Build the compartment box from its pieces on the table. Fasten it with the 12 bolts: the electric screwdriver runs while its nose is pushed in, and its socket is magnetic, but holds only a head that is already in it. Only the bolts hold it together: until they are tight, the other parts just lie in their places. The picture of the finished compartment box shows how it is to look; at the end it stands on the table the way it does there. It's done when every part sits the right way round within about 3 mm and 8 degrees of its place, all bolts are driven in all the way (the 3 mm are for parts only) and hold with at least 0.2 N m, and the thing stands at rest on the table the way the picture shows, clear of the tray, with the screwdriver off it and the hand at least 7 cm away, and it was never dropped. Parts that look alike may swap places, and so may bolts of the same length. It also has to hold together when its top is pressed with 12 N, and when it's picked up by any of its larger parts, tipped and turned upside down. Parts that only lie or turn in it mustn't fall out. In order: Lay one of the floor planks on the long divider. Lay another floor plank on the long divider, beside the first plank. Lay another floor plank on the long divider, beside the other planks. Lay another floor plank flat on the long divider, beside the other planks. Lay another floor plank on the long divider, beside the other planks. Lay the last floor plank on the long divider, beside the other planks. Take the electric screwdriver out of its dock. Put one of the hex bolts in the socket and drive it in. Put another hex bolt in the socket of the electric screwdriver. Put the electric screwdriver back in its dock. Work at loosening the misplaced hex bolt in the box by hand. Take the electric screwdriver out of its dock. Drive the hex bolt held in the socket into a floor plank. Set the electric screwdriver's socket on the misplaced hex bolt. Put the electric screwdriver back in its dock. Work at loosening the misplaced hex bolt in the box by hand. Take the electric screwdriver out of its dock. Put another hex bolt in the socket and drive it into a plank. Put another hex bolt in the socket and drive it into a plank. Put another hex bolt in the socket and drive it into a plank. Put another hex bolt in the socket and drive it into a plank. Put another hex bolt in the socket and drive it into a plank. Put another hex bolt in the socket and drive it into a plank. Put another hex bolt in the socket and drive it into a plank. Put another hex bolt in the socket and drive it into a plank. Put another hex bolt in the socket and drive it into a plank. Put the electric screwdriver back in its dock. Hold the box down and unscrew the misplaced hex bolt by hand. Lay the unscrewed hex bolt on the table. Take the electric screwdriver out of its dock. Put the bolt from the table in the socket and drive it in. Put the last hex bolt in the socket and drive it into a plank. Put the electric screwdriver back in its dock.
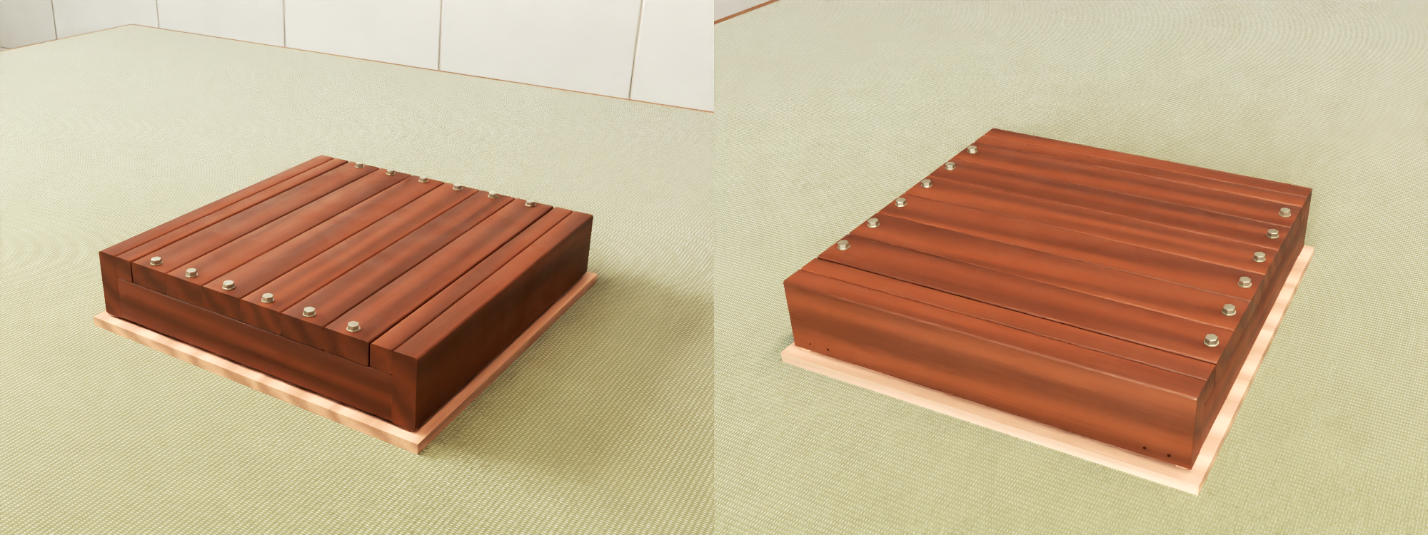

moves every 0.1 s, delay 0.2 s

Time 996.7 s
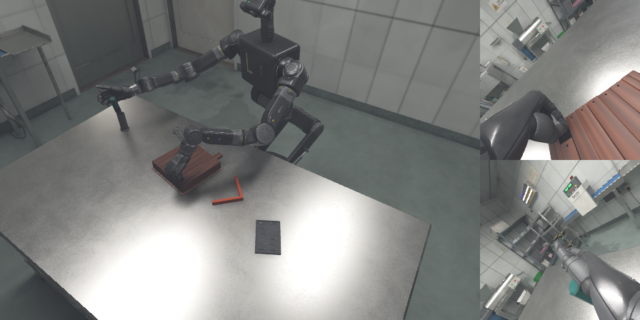C544 R337717574460512409408502540000t564596580i523581604m505584611r487578606l468568591e426725668 L431755484500600500573500568000t518461624i517448625m507455570r490458562l478459556e523724523

Lt493500500i507500500
Lt490496500i509503500
Lt492495500i508505500
Lt498494500i502506500
Lt504492499i497509498
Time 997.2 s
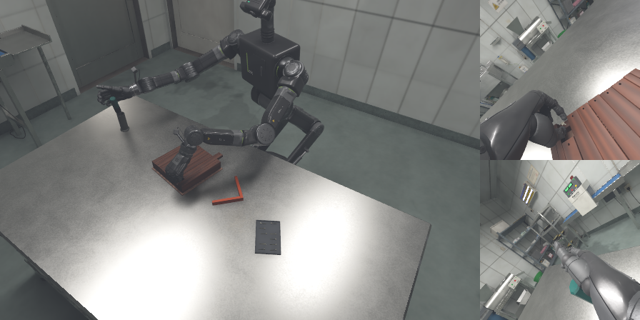C544 R338717574461512409408502540000t564596580i523581604m505584611r487578606l468568591e426725668 L432755483501600500573500569000t508465624i524444625m507455570r490458562l478459556e523724523

Lt507489498i495511497
Lt509493499i496508498
Li497505498
Lt508493498
hold
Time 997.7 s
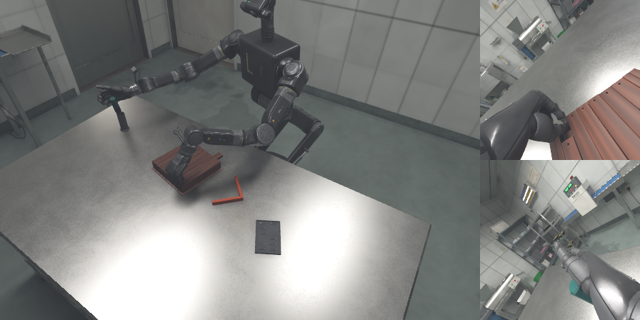C544 R338717574460512409408502540000t564596580i523581604m505584611r487578606l468568591e426725668 L432755483501600500573499569000t512461625i522453624m507455570r490458562l478459556e523724523

Lt503492497i499502499
Lt503491496i498502498
Li498503498
Lt503490496
hold
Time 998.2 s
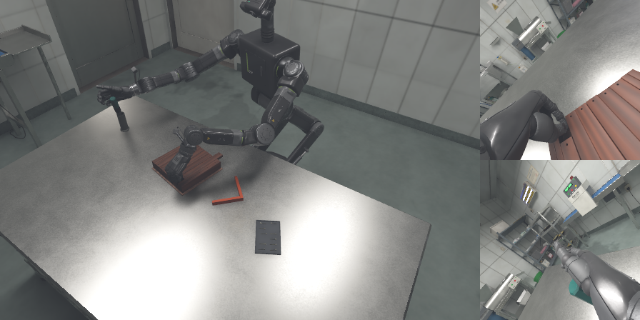C544 R338717574460512409408502540000t564596580i523581604m505584611r487578606l468568591e426725668 L431755484501600500573499568000t517461624i519454623m507455570r490458562l478459556e523724524

Lt501502500i498492502
Lt501505500i498489502
Lt501506500i498488502
Lt499505500i500492502
Lt494502500i505498501
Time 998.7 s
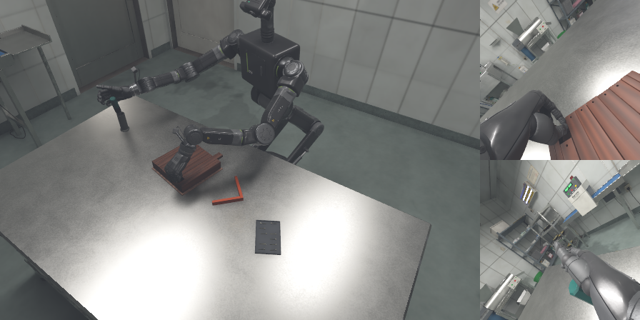C544 R337717574460512409408502540000t564596580i523581604m505584611r487578606l468568591e426725668 L431755484500600500573500568000t517464624i517446624m507455570r490458562l478459556e523724524

Lt490498500i508502500
Lt490495500i508505500
Lt496494500i504506500
Lt503492499i499508498
Lt507490498i496511497
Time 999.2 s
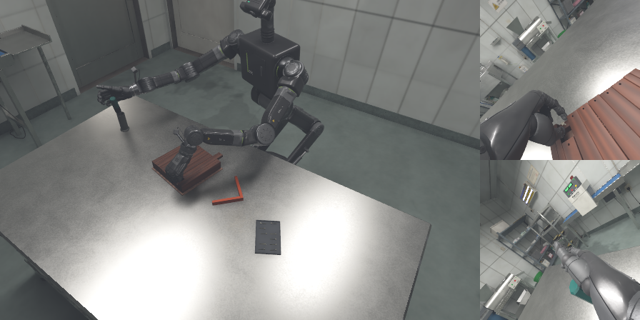C544 R338717574461512409408502540000t564596580i523581604m505584611r487578606l468568591e426725668 L432755483501600500573500569000t507464624i525444626m507455570r490458562l478459556e523724523

Lt508490498i495511496
Lt509494499i497506498
hold
Lt506492498i498502499
Lt503492497i498501499
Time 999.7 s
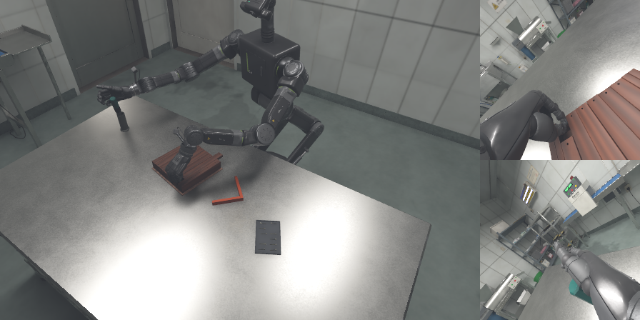C544 R338717574460512409408502540000t564596580i523581604m505584611r487578606l468568591e426725668 L432755484501600500573499569000t514461625i521454623m507455570r490458562l478459556e523724523

hold
Lt504491496
Li499503499
Lt504490496
L502499497
